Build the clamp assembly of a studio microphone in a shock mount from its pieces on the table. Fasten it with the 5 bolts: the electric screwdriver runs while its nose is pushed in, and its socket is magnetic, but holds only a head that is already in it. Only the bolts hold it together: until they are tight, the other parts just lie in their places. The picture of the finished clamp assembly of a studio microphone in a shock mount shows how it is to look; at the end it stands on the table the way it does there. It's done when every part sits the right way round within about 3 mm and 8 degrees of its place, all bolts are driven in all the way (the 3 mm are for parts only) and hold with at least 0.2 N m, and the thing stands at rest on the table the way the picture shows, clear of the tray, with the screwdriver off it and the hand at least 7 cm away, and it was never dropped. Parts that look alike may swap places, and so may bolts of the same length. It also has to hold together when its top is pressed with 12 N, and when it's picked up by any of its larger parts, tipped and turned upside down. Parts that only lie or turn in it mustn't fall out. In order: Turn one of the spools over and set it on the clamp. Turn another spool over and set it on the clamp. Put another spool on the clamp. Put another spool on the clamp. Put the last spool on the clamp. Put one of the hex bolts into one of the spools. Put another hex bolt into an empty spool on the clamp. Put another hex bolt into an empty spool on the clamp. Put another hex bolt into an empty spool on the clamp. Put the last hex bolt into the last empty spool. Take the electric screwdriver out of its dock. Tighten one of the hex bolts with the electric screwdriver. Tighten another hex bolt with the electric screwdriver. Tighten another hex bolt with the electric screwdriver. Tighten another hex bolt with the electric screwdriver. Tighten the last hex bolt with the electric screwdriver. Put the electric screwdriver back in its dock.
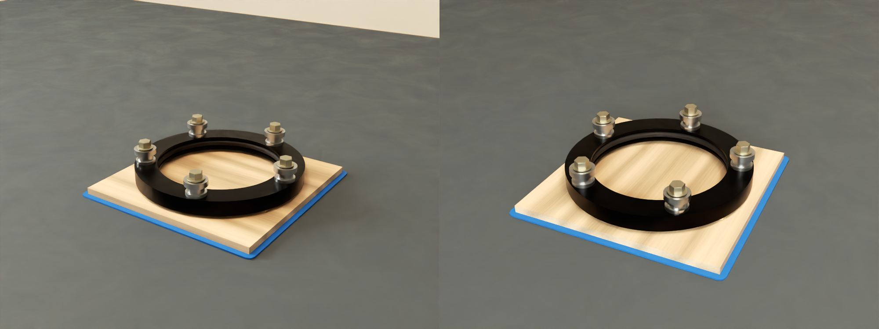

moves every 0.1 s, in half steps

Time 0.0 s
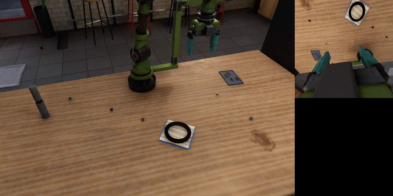C541 R552609454500600499404500473094e495564505

hold
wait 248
R504504499500500500460
R515514496500500500460
R534530494499500498460
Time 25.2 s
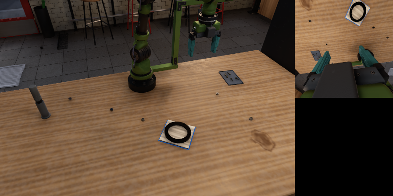C541 R554611453500600499404500473094e496564504

R554544491496500498500
R570554489494500499460
R578558490493498498460
R579562487493498498470
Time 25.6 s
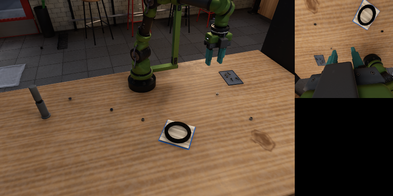C541 R569623451501600495404499472038e504567499

R576562484493500498500
R575564482492500496500
R575566482492498496500
R573566483492500496500
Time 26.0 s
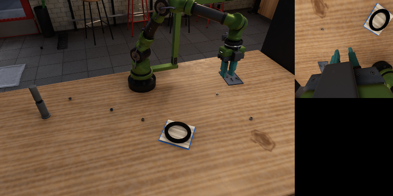C541 R583635448502600491404499472030e516572492

R575568485492500496500
R576568484492498496500
R573568483493498498500
R572568485493500498500
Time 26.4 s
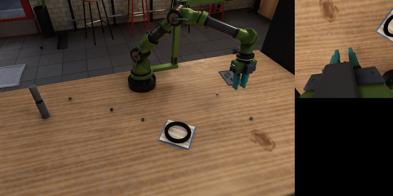C541 R601652444503599486404499471030e529582487

R573568486492500496500
R573570489492500496500
R570572486492498496500
R563574486493498498500
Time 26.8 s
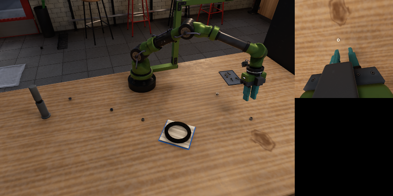C541 R615665442505598481404499471030e542596484

R553576489495500496500
R537568492495500496500
R519550492
R508530497
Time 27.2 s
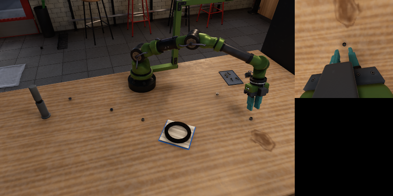C541 R623680440506597478404500471030e549608483

hold
R500502500
hold
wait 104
R500504500
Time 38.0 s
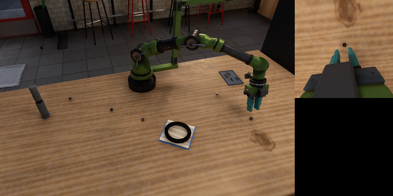C541 R623681440507597478404500471030e550609483

R500516497
R498530494
R498540491
R498544491
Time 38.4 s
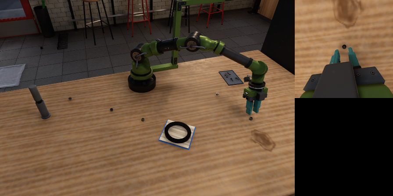C541 R623687439507597478404500471030e550611482

R499542493
R500534497500500500479
R500520500
hold
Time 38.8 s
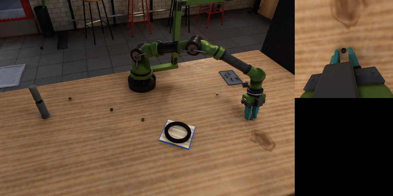C541 R623694438507597478404500471030e551615481

hold
hold
hold
hold
R500500500500500500495
R500500500500500500504
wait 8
Re503500508
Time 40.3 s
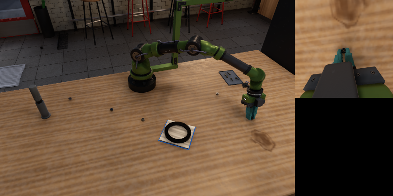C541 R623694438507597478404500471013e551615481

hold
hold
hold
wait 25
R500490500
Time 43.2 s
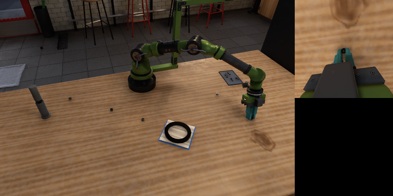C541 R623694438507597478404500471013e552615482

R500476500
R499464498506504501500
R496460498514508505500
R489464499522512506500
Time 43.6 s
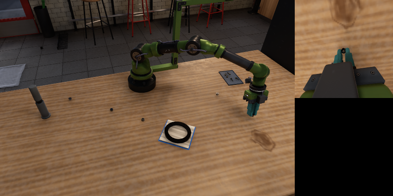C541 R622686438504599484403500475013e551615481

R479472499528516506500
R472478497531518507500
R468486497531518507500
R462492497531518504500
